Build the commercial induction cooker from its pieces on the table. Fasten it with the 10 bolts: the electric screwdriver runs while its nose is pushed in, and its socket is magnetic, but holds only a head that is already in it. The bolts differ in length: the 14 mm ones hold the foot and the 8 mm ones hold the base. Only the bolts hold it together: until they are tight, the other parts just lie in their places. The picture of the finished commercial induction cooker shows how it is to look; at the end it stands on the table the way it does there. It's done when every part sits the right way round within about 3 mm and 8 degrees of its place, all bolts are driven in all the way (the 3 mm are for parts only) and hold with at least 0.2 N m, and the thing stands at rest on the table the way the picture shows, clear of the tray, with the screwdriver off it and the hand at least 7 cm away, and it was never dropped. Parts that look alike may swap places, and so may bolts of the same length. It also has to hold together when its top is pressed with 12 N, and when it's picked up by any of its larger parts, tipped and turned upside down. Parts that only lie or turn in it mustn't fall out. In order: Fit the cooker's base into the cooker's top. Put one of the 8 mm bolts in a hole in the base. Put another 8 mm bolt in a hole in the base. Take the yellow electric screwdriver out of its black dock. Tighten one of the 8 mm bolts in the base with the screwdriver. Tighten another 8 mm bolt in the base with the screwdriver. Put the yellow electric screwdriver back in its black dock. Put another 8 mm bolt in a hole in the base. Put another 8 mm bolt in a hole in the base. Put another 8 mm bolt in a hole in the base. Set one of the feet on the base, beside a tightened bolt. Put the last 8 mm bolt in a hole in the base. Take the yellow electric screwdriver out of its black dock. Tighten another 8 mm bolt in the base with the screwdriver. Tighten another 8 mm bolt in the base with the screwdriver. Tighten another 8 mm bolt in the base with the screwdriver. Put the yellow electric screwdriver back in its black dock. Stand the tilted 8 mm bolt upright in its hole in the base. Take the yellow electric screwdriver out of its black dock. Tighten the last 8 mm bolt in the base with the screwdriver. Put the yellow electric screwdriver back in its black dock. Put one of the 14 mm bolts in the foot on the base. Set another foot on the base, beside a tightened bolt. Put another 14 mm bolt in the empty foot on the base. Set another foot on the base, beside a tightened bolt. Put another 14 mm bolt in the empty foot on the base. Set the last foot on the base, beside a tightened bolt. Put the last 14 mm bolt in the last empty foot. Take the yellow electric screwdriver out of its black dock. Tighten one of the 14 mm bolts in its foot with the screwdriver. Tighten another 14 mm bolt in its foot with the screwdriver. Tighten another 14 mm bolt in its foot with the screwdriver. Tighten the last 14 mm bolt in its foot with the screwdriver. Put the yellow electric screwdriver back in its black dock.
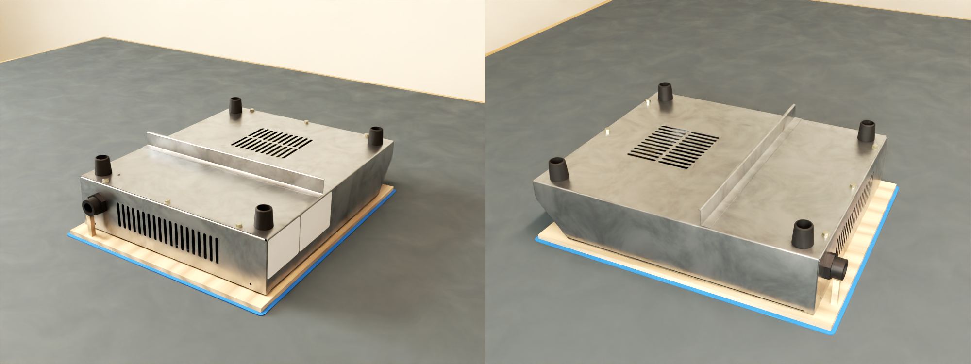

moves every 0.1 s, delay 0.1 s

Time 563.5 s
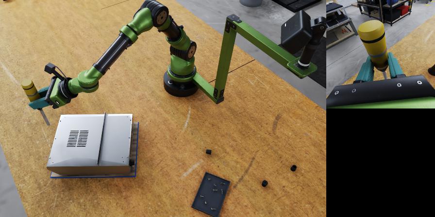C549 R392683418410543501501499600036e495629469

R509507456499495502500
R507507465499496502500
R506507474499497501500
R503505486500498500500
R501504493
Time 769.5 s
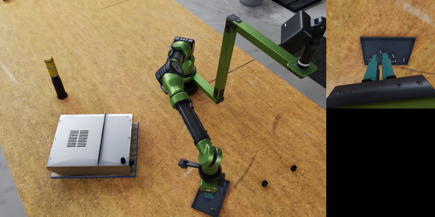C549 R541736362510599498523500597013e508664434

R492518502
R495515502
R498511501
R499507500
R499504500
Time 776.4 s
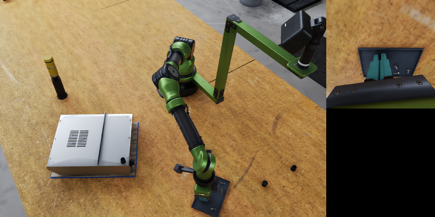C549 R538744362510599498523500597006e505667434

R499490501
R497489501
R493489502500500501500
R486489504501500503500
R479489506501500506500
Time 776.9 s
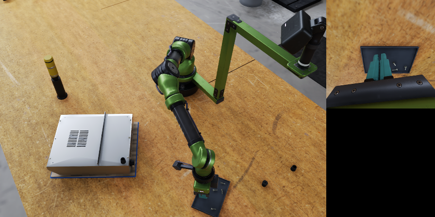C549 R536739363509600497523500597006e504663436

R471486507502500508500e493488507
R463483509502501510500
R457481511502501511500
R454481512502500512500
R450482513503500513500
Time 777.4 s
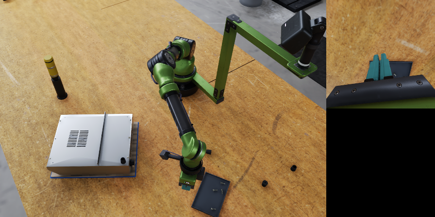C549 R517730368492600500524502597006e500654441

R449483515503500513500
R448484515503500512500
R449485515503501512500
R449486518503501513500e491488513
R450486520503500513500
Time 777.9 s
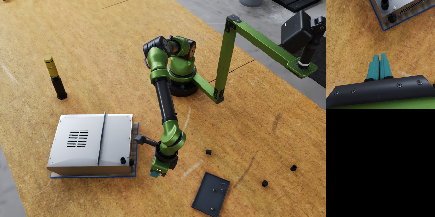C549 R492722375471596505524502597006e497648447

R450488520503500513500
R450490518503500513500
R450491519503500513500
R449491521503500513500
R449494522503501513500
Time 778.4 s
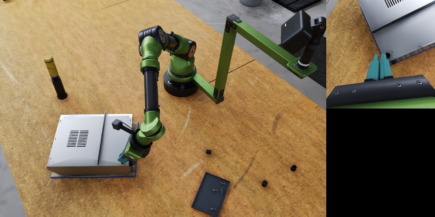C549 R462715386447584510523503597006e493641455

R449496521504501513500e490499508
R450498521504500513500
R450499522504500513500
R451499523504500513500
R451501523504500513500
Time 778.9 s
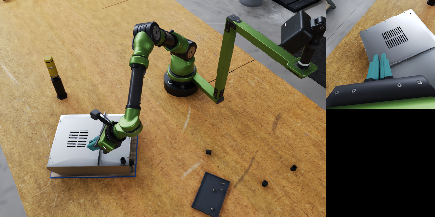C549 R437714397430570515523502597006e489641458

R451504523504500513500
R451506522504500513500
R453506521504500512500e485513500
R458507520503500511500
R467508516503500510500
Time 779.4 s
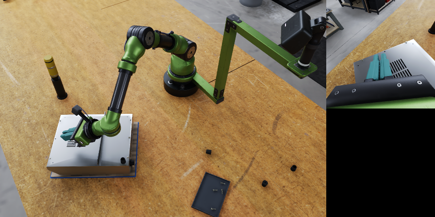C549 R408716410415549520523500597006e481646458

R476509512503500508500
R485511507502500505500
R492512503
R497510501500500501500
R500507500
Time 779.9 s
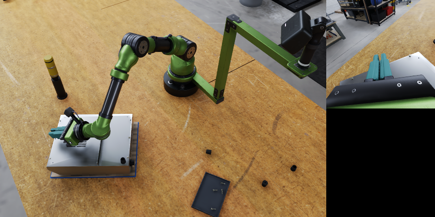C549 R398721414410539522523499597006e479651456

hold
R500501500
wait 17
R500501499
R501502499
hold
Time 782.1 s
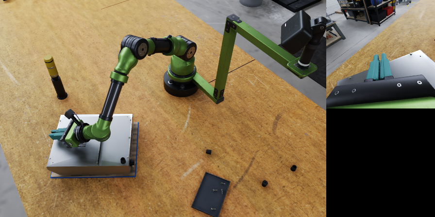C549 R398723414410539522523499597006e478653455

R500502500
R500502500
R500502500
R500502500
hold
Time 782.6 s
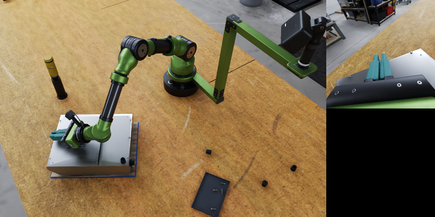C549 R398724414410539522523499597006e478653455

hold
R500500500
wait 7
R500501500
R500502500
R500503500
hold
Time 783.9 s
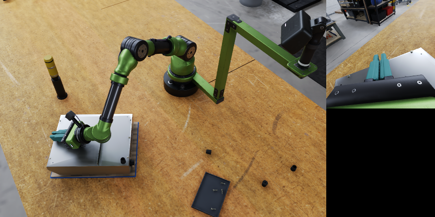C549 R398725414410539522523499597006e478654455

R500501500
hold
hold
hold
hold
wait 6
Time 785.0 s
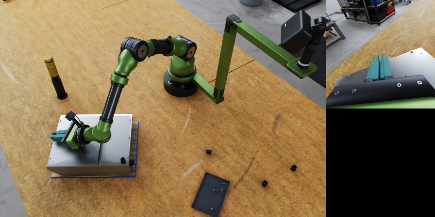C549 R398725414410538522523499597006e478654454

hold
hold
hold
hold
hold
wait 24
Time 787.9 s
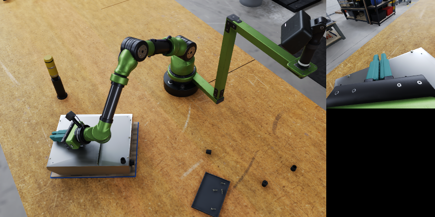C549 R398725414410538522523499597006e478654454

hold
hold
hold
hold
hold
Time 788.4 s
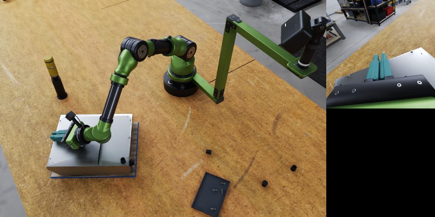C549 R398725414410538522523499597006e478654454

hold
hold
hold
hold
hold
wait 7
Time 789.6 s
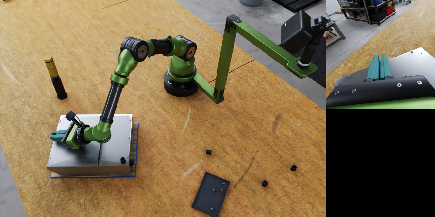C549 R398725414410538522523499597006e478654454

hold
hold
hold
hold
hold
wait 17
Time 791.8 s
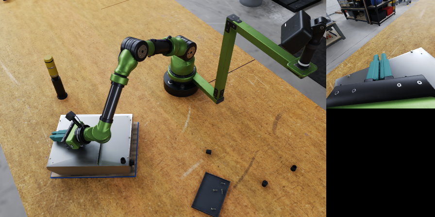C549 R398725414410538522523499597006e478654454

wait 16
R500501500500500499515
R500501500500500500505
hold
hold
hold
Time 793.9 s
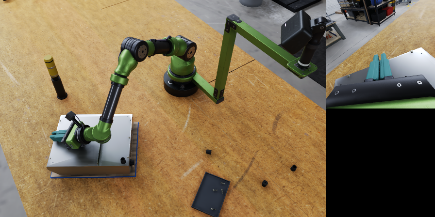C549 R398725414410538522523499597006e478654454

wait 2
R500499500
R499497500
R500494500
R500491500
R500490502
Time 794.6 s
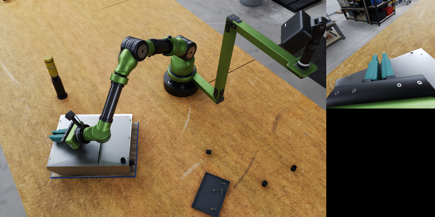C549 R398724414410538522523499597011e478653455

R500489504500501499505
R499489509
R498489516499502500523
R497488526498504500500e498484517
R497485534499505500540
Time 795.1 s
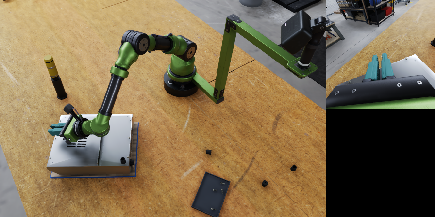C549 R397718419411539523525500597015e479646460

R497483541499506500535
R498483545498507499525
R498484550498508499500
R498486552499508499500
R499488553500509499500
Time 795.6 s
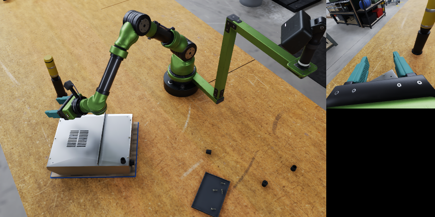C549 R396709443415541533537503593062e481635473

R500490553500509499500
R500493550500509500500e503489520
R500496548501510500500
R499499542502509499500
R497501534502507499500
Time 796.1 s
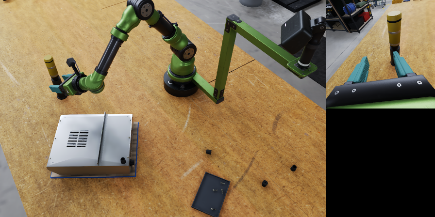C549 R395705468421541545551502586062e483629482

R494503525501505500500
R491504518501503500500
R491505511
R492504507
R495502505500501500500
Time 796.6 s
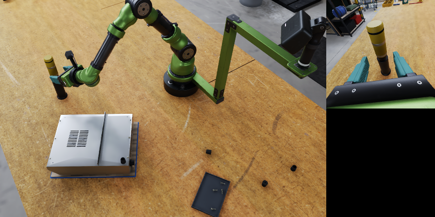C549 R391707481425541552557500582062e480630484

hold
hold
hold
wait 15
R498501502
R494503504
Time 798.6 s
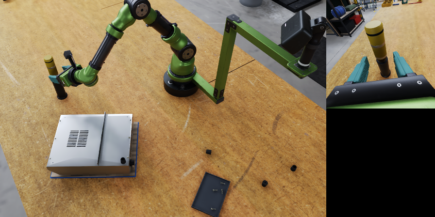C549 R390707483426541553558500581062e480631484

R490505507
R487507509
R486508510
R488507509
R493504506
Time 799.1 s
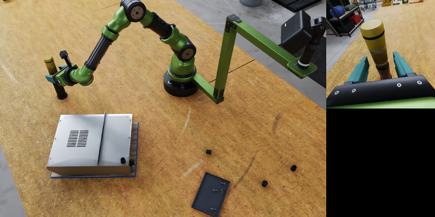C549 R384711487426541553558500581062e476633485

R496502503
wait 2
R500500500500500500460
R500500499500500500460
R500500499500500500460
hold
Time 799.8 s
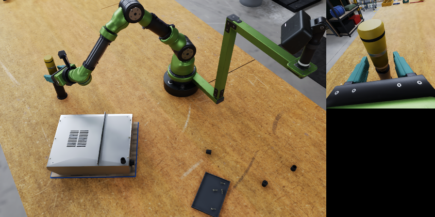C549 R383711488426541553558500581062e475634485

R501500500500500500460
R500500500500499500464
hold
R500496500500500500500
R500491500
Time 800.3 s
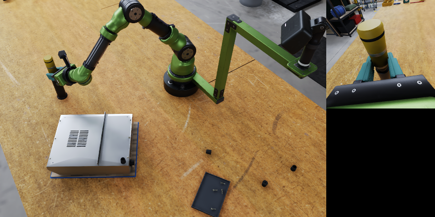C549 R383711488425541553558500582036e475634485

R500487501
R500487501
R500490500
hold
hold
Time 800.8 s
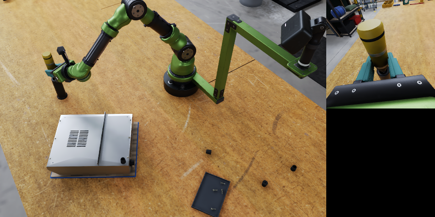C549 R383707488426541553558500582036e477632486

hold
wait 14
R500496500
R500492500
R500486500e504495506
R500480500
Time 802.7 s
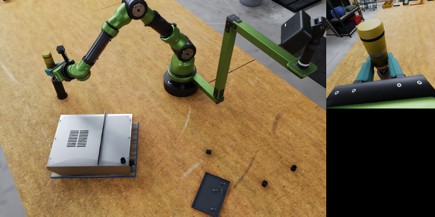C549 R383705488426541553558500582036e478632486

R500474500
R499470500
R499468499
R500469499
R503473497
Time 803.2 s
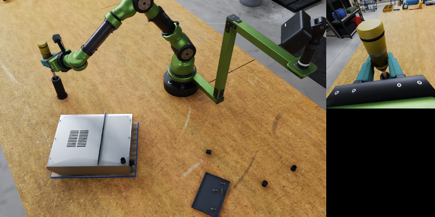C549 R383690488426541553558500582036e485626490

R505478494
R510484488
R515490483500499501500
R522494476
R527495472501498500500
